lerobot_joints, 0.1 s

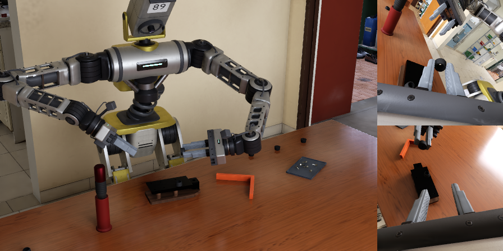R joints 87 82 -98 124 -69 30 -55, 422 -191 185, 43 70 -57, 90 -31 30, 42. L joints 72 24 -90 62 -16 75 -75, 456 -21 165, -42 -90 -15, -83 32 45, 21. Torso joints 363. Base. Camera 1903 -668 916, -84 38 -39, 41 91 0
{"right_j1.pos": 86.7, "right_j2.pos": 82.2, "right_j3.pos": -97.7, "right_j4.pos": 124.0, "right_j5.pos": -68.7, "right_j6.pos": 29.8, "right_j7.pos": -55.3, "right_grip.pos": 38, "left_j1.pos": 71.8, "left_j2.pos": 24.4, "left_j3.pos": -89.7, "left_j4.pos": 62.3, "left_j5.pos": -16.2, "left_j6.pos": 74.6, "left_j7.pos": -75.5, "left_grip.pos": 19, "t1.pos": 363.0, "forward.pos": 0.0, "left.pos": 0.0, "turn_left.pos": 0.0}

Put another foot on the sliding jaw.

{"right_j1.pos": 86.6, "right_j2.pos": 86.6, "right_j3.pos": -97.0, "right_j4.pos": 121.1, "right_j5.pos": -68.9, "right_j6.pos": 36.7, "right_j7.pos": -48.1, "right_grip.pos": 38, "left_j1.pos": 77.2, "left_j2.pos": 26.2, "left_j3.pos": -93.5, "left_j4.pos": 70.3, "left_j5.pos": -26.0, "left_j6.pos": 67.1, "left_j7.pos": -76.1, "left_grip.pos": 16, "t1.pos": 363.1, "forward.pos": 0.0, "left.pos": 0.0, "turn_left.pos": 0.0}
